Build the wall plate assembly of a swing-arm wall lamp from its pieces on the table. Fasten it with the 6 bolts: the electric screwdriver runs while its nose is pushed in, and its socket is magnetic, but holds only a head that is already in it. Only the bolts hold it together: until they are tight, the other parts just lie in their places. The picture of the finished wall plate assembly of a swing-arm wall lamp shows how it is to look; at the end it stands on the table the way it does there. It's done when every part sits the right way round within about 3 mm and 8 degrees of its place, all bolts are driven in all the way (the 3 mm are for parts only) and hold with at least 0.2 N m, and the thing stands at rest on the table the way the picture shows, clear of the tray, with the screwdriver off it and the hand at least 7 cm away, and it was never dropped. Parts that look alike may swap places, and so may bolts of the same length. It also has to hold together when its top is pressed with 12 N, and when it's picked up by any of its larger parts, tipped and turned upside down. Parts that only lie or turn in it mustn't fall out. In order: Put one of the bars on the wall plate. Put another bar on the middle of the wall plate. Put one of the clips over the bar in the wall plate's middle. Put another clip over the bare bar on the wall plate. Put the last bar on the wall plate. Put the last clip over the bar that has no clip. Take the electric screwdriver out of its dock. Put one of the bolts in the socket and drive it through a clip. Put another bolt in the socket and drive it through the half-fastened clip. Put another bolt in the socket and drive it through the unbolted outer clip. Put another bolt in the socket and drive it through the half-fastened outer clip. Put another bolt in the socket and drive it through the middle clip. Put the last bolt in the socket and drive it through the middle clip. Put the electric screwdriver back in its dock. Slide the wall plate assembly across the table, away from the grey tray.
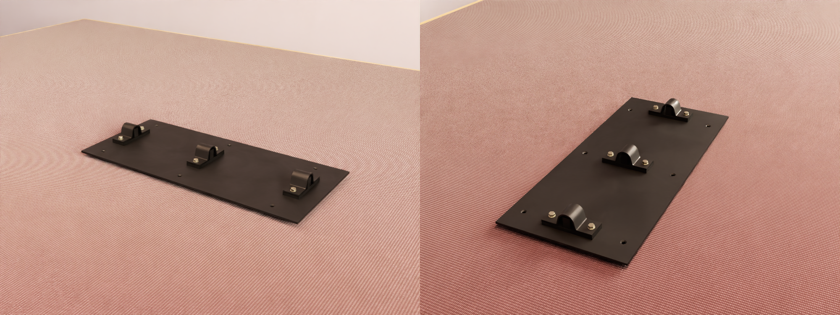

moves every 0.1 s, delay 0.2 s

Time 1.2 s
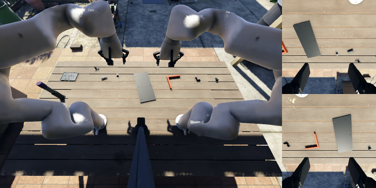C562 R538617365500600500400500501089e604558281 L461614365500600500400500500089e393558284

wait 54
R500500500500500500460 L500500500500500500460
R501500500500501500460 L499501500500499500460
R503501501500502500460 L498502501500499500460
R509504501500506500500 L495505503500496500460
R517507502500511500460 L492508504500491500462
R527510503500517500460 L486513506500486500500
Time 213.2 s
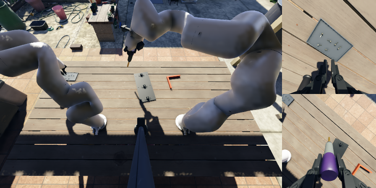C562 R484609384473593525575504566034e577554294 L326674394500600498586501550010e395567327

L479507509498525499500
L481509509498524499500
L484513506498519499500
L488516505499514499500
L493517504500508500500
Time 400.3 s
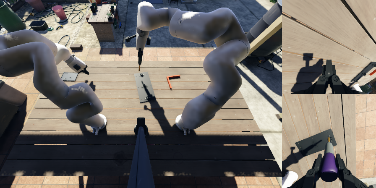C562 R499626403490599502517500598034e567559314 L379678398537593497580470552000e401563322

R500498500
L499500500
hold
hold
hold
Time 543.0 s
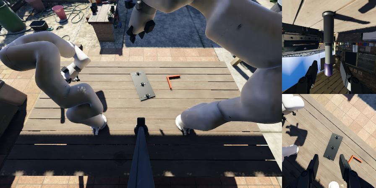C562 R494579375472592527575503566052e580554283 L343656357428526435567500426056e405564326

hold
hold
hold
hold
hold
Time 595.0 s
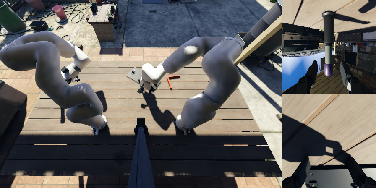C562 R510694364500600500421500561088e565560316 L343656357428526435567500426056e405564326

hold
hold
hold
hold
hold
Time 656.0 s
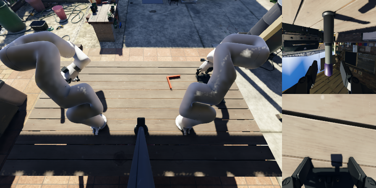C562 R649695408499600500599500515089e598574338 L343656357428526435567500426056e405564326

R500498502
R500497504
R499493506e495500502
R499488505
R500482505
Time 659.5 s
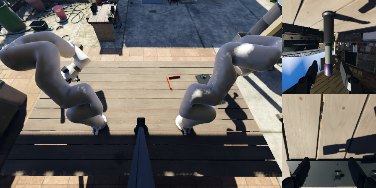C562 R677686376500600500517500402089e599570333 L343656357428526435567500426056e405564326

hold
hold
hold
hold
hold
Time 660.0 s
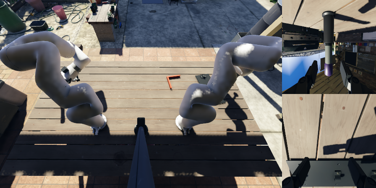C562 R677686376500600500517500402089e599570333 L343656357428526435567500426056e405564326

hold
hold
hold
hold
hold
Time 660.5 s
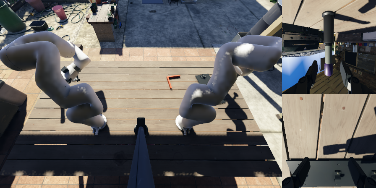C562 R677686376500600500517500402089e599570333 L343656357428526435567500426056e405564326

hold
hold
hold
hold
hold
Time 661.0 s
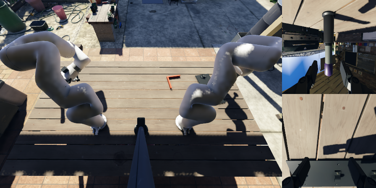C562 R677686376500600500517500402089e599570333 L343656357428526435567500426056e405564326

hold
hold
hold
hold
hold
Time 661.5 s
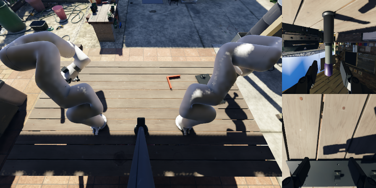C562 R677686376500600500517500402089e599570333 L343656357428526435567500426056e405564326

hold
hold
hold
hold
hold
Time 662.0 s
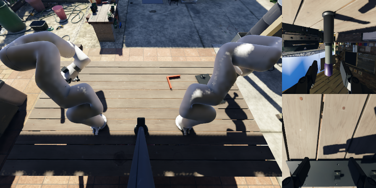C562 R677686376500600500517500402089e599570333 L343656357428526435567500426056e405564326

hold
hold
hold
hold
hold
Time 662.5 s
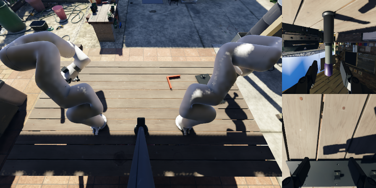C562 R677686376500600500517500402089e599570333 L343656357428526435567500426056e405564326

hold
hold
hold
hold
hold
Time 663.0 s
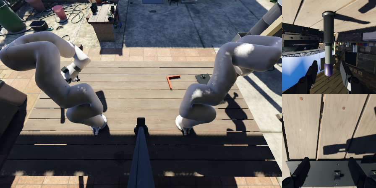C562 R677686376500600500517500402089e599570333 L343656357428526435567500426056e405564326

hold
hold
hold
hold
hold
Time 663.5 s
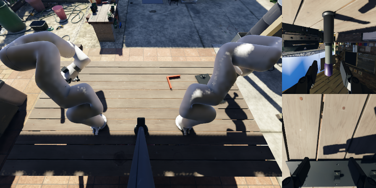C562 R677686376500600500517500402089e599570333 L343656357428526435567500426056e405564326

hold
hold
hold
hold
hold
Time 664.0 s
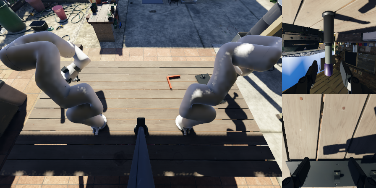C562 R677686376500600500517500402089e599570333 L343656357428526435567500426056e405564326

hold
hold
hold
hold
hold
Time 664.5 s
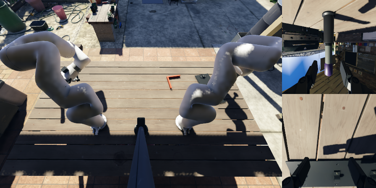C562 R677686376500600500517500402089e599570333 L343656357428526435567500426056e405564326

R499502501
R499506502500499500500
R498511503
R498513503500498500500
R497513504
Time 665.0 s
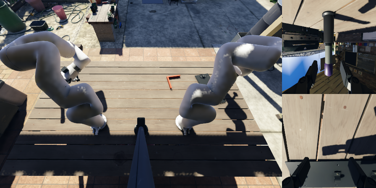C562 R677688377500600500518500402089e599571334 L343656357428526435567500426056e405564326

R498511503
R500507502
R500505501
R500503501
R499502500
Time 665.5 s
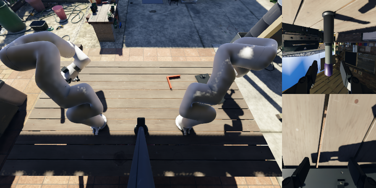C562 R676693378500600500520500402089e600573337 L343656357428526435567500426056e405564326

R499501499
hold
R498500500
R497500501
R496500500
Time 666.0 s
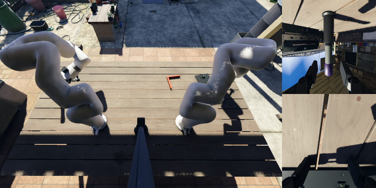C562 R676694378500600500520500402089e600573337 L343656357428526435567500426056e405564326

R496500499
R494500498
R490501497500501500500
R483501495
R478502495499502501500
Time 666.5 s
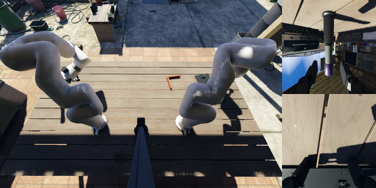C562 R674694378501600500520500402088e599572335 L343656357428526435567500426056e405564326

R476503495499503501500
R476503495500503501500
R475503495e487494495
R473503495499502502500
R472503495
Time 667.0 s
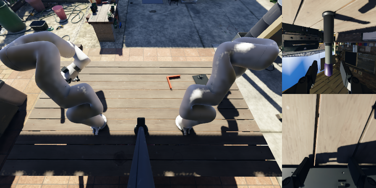C562 R665694376502600501516501401088e594568332 L343656357428526435567500426056e405564326

R474503495
R473503495
R473503495
R474503495
R474503495
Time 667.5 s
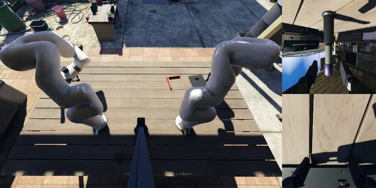C562 R655694374501600501515501401089e589565328 L343656357428526435567500426056e405564326

R475503495
R479503496
R484503498
hold
R492502499
